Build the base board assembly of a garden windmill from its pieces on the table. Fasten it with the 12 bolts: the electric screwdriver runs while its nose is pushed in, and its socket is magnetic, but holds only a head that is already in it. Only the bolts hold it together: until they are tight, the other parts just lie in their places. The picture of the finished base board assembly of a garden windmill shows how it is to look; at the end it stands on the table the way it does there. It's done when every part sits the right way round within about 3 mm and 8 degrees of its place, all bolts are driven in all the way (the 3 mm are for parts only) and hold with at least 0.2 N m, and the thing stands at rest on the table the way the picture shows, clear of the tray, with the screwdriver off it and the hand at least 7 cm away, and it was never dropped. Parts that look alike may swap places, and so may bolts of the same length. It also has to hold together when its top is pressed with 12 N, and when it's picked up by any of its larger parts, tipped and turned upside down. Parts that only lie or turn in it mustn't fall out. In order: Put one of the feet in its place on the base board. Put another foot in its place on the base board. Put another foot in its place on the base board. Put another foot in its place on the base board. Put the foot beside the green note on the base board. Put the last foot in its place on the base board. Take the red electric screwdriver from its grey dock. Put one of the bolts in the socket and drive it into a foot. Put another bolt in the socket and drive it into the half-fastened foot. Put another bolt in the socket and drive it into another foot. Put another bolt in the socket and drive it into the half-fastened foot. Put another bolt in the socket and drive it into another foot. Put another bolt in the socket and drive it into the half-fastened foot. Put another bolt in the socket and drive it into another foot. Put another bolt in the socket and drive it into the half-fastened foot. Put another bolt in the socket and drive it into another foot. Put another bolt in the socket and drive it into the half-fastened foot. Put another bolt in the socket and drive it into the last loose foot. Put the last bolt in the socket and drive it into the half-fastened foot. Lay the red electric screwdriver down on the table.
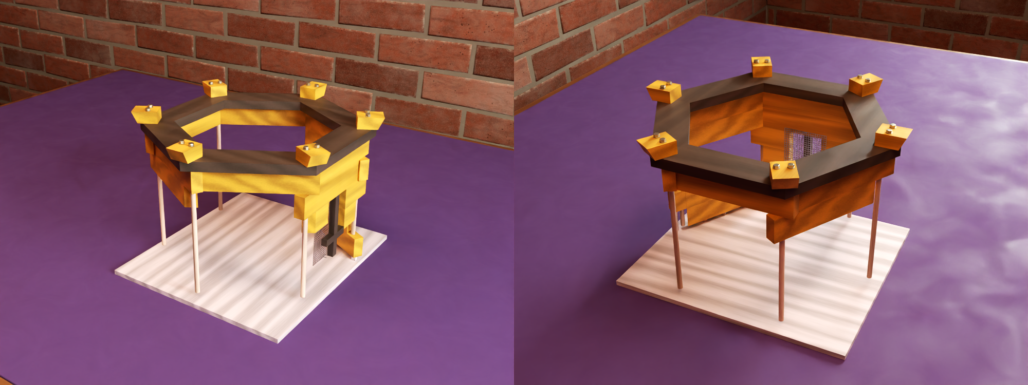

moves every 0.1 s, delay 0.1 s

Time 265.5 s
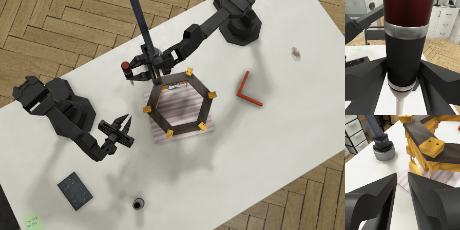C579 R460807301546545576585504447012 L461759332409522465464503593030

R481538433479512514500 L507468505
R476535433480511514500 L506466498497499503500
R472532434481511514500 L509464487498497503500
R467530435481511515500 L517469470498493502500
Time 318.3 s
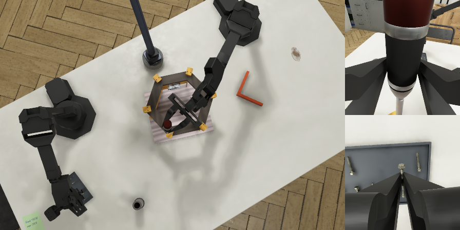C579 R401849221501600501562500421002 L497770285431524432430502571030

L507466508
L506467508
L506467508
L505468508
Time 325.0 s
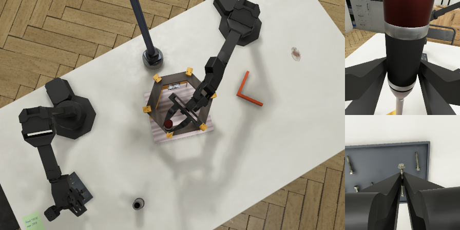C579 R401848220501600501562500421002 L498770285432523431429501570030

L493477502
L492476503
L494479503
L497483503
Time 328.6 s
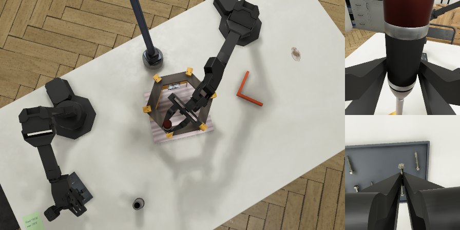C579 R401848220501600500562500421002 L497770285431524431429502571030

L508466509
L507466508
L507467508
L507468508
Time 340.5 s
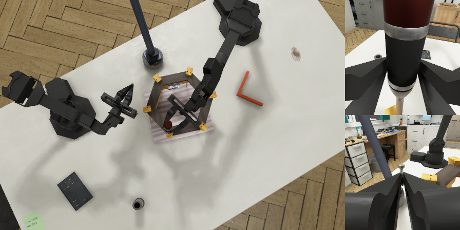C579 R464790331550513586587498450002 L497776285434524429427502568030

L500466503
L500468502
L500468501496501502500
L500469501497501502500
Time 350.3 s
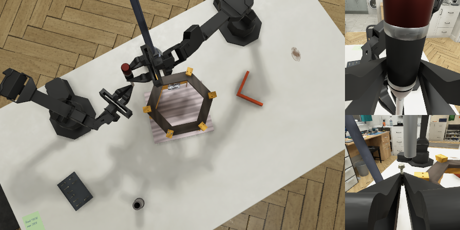C579 R464791331563512577577498437002 L462755329410524465464502593030

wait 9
L507469510
L507470511
L506471512
L505471514
L505471515
L505471514
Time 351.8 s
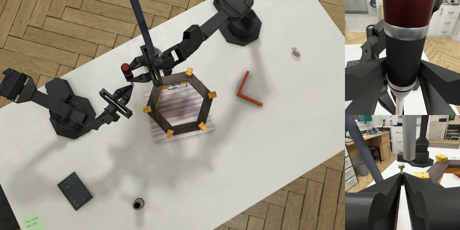C579 R464791331563512577577498437002 L461756330410524465464502593030

L506472513
L507473510
L508473509
L508473509
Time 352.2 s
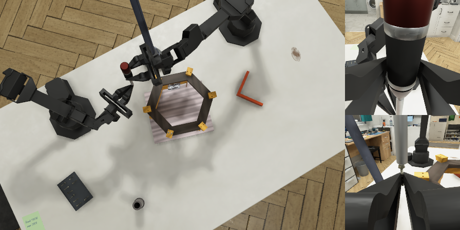C579 R464791331563512577577498437002 L461757331410524465464502593030

L508473509
L507473508497500505500
hold
L506473508
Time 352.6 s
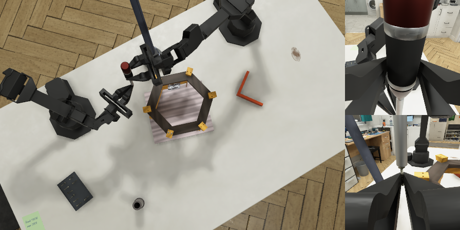C579 R464791331563512577577498437002 L461758331409523465464503593030

L505473509
hold
L505474509
L506474509
L505474510
L505474510
L506474509
L506475509
L505476509
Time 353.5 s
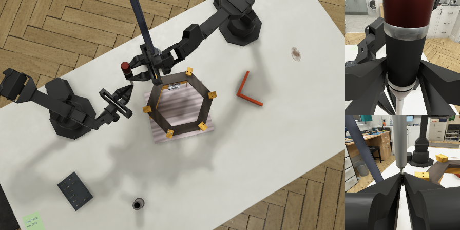C579 R464791331563512577577498437002 L461758331409523465464502593030

L506475509
L506476510
hold
hold
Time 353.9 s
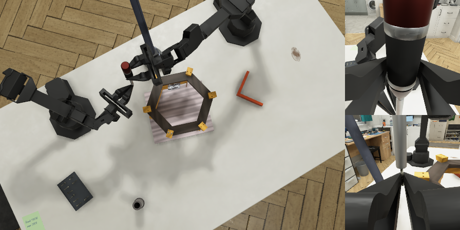C579 R464791331563512577577498437002 L461759331409523465464503593030

L505476509
hold
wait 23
R500495500500501498514
L506473508
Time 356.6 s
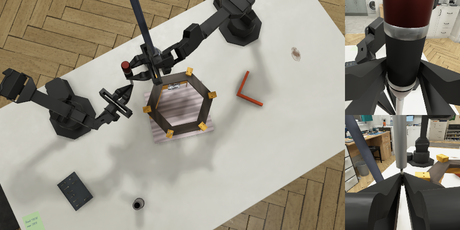C579 R464791331563512577578498437002 L461759332409523465464503593030

R500494501 L507470509497500505500
L508468509496500505500
L508467509
R497495499
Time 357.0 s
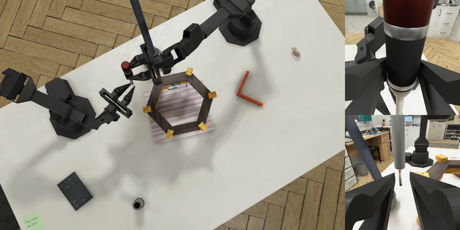C579 R464791331563512576577498436016 L461759332409523465464503593030

R494495495
R492495492500499499500
R491495491500499499495
R491495488498500497500
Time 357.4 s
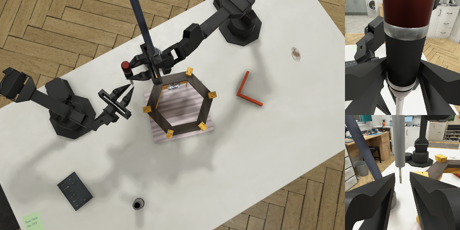C579 R463790330563512577577498437016 L461759332409523465464503593030

R490494482494500494497
R491501472484500490500
R492514462473500486505
R495524455462499483500
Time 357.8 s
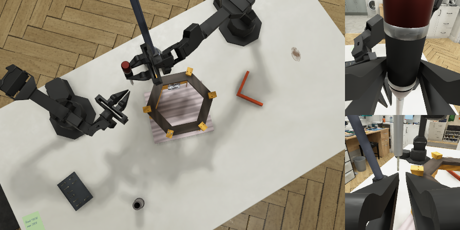C579 R460791324564516576577488437008 L461759332409523465464503593030

R497531451457497482500
R497534449454494483500
R495535447453491484500
R490535446453489485500
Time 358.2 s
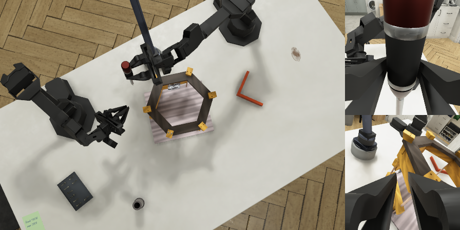C579 R458802309566537566573446457013 L461759332409523465464503593030

R485534445454486487500
R482533445454483489500
R480532446455480491500
R478530446456477493500
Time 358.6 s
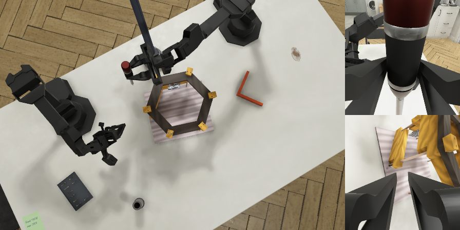C579 R453815293562558552566425505013 L461759332409523465464503593030

R474528445457475495500
R471527445459472497500
R468526445460470498500
R464525446462468500500
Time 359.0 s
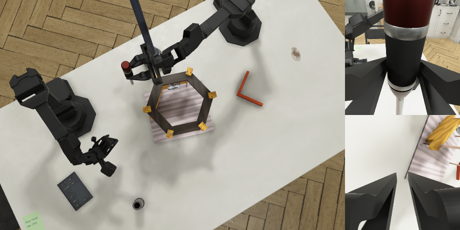C579 R444825277553576538551436557013 L461759332409523465464503593030

R458524446464466502500
R454522447466464505500 L506467505
R451521448468462507500 L504466499497500503500
R449519450471460508500 L506467486498501503500
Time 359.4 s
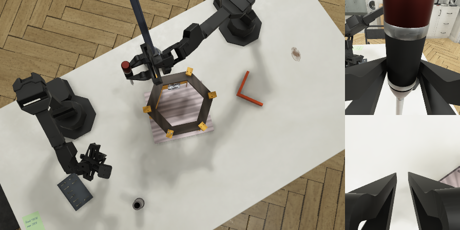C579 R430834261538589523520467592013 L461758332409523465464503593030

R448517450474459510500 L509478467499501502500
R446515452477459511500 L518494450499501501500
R445513455479459512500 L527502442499501501500
R448513461483461512500 L532506448
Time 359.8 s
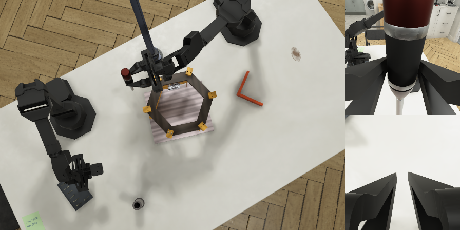C579 R413841248520597511475494597013 L463756323409523467467502594030

R454513467487465511500 L531509461498501502500
R463514475491472509500 L525501479
R471514483494480507500 L518490495497501504500
R479512489496488505500 L511486504497501504500
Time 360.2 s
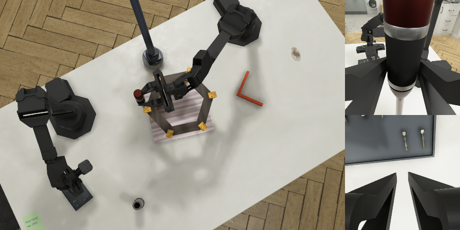C579 R399846239506600504440500580013 L472763308409524467467504594030

R486511493498493503500 L509482508
R491510497499496502500 L509475509
R494508498 L510470509
R496506499 L510468508
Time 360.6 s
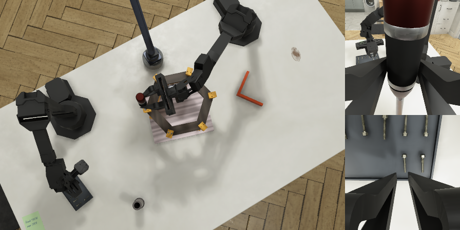C579 R395850237502600502433500574013 L473768308408525469468503595030

R497505500 L510468508
hold
R498502500
hold
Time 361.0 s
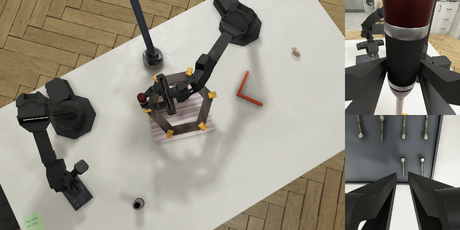C579 R394852237501600502433499574013 L474769308408525469468503595030

hold
hold
hold
hold
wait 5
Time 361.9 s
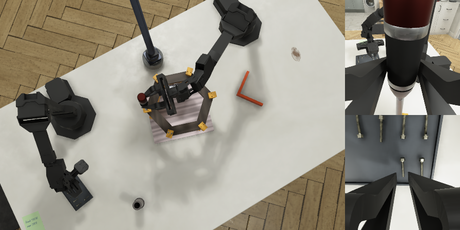C579 R394852237501600502433499574013 L474769308408525469468502595030

hold
hold
hold
hold
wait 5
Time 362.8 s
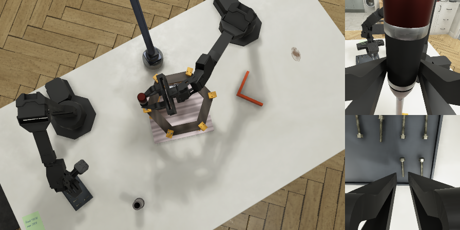C579 R394852237501600502433499574013 L474769308408525468468502595030

hold
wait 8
R498501498 L507466507
R498504498 L508467508
R497506498
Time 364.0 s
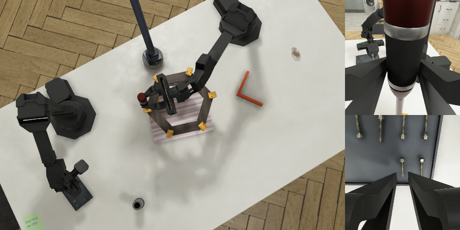C579 R394852237501600502433499574013 L474769308408525469468503595030

R497507499 L509468508
R498507499
R498507499 L509467507
R499506499
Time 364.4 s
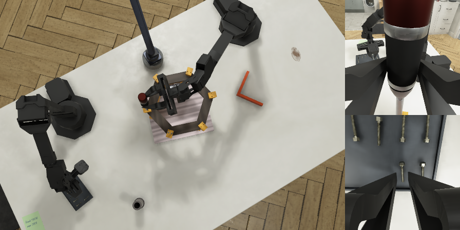C579 R393855237501600502433499574013 L475770308408525469468503595030

R499506499 L509467507
R499505499 L508467507
R498505500 L508468508
L507468508
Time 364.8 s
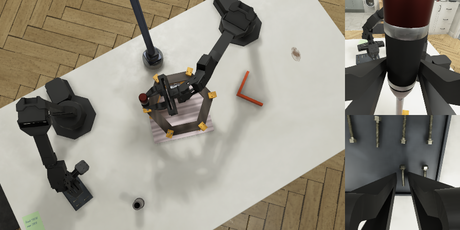C579 R393857237501600502433499574013 L475771308408525469468502595030

R498502500 L507469508
L507470507
L506471507
hold
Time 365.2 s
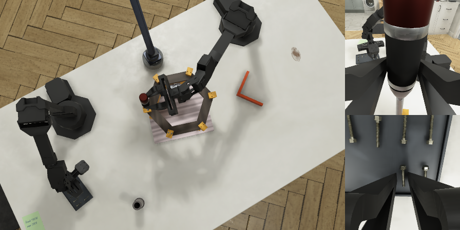C579 R393857237501600502433500574012 L475772308408525469468503595030

L506468507
hold
hold
hold
R498502500500500500497
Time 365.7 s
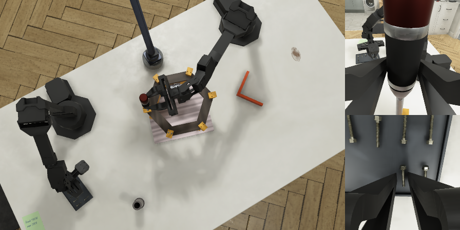C579 R393857237501600502433500574012 L475772308408525468468502595030

R498501500 L506468507
R498501500500500500497 L506471507
R498501501500500500497 L506472507
L507472507
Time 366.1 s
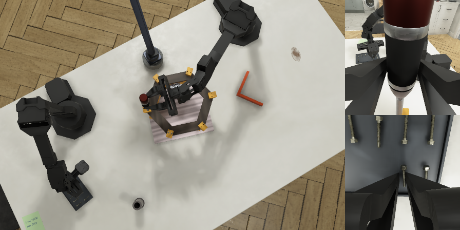C579 R393857236502600501432500574003 L475773308408525468468503595030

R498501501500500500497 L507470507
L507469507
L507469506
R498500501 L506470506
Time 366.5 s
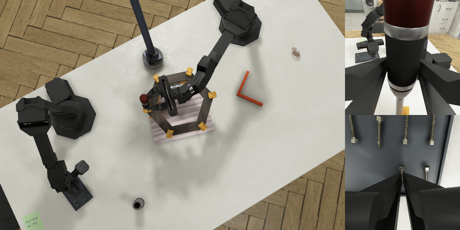C579 R393857236502600501432500574002 L475775308408525469468503595030

R499491498499501500500
R499481495497501500505
R499474494 L506469506
R499469491
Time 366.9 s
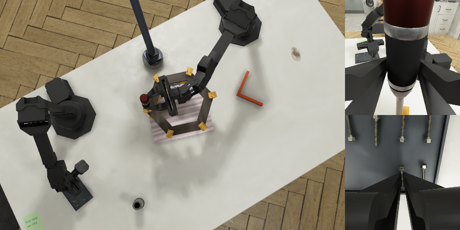C579 R393855237501600502432499574002 L475775308408524468468503595030

R499472492496501500500 L506469506496499504500
R499477493
R499482493
hold
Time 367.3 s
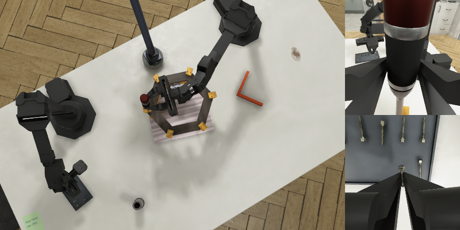C579 R393850237501600502433500574002 L476775308408524468468503595030

hold
hold
hold
hold
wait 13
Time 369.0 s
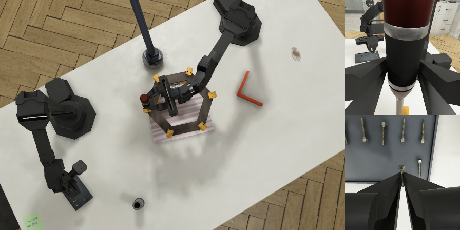C579 R393849237501600502433500574002 L476775308408524468468503595030

hold
hold
hold
hold
hold
hold
hold
hold
hold
R500491494
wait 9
R501489495497501499500
R505481497498504498500
R513473501499509496500 L506471506
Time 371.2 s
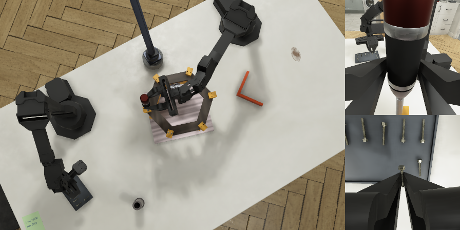C579 R393849237501600502433500574002 L476775308408524468468503595030

R526470509503519494500 L505476505497499503500
R539473518507528491500 L505482504
R547478526511534490500 L504488503498499502500
R549481530514536489500 L504493503499499501500
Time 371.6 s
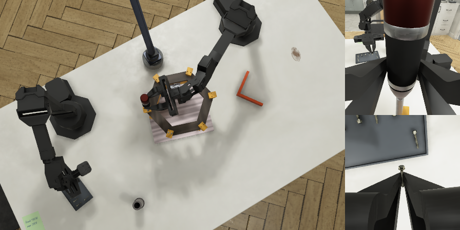C579 R401843241509599508453497588002 L476775308408524468468503595030

R550482533516537490500 L503498502500499500500
R550483537519537491500 L502501502500500499500
R549482538521536493500 L501503502
R547480539523535494500 L501505501501500498500
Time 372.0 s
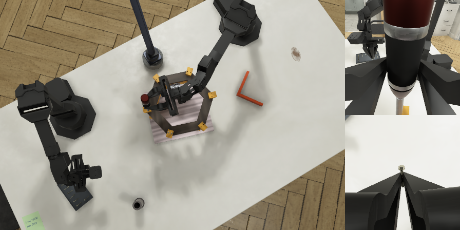C579 R416839252524595520494481598002 L476776308408523467467503594030

R545478541525534496500
R543476544526532497500 L502505501
R542474545528531499500 L502504500501500499500
R540472546530529501500
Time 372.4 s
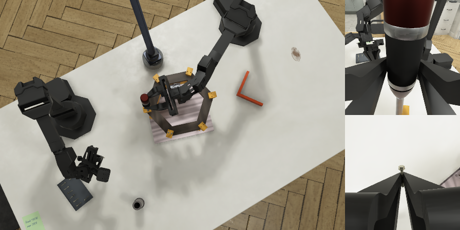C579 R430833265538586534531454583002 L476776308408524468467503594030

R538470546532528503500 L503505500
R536468545533526504500
R533466546535525506500
R530464547536523508500
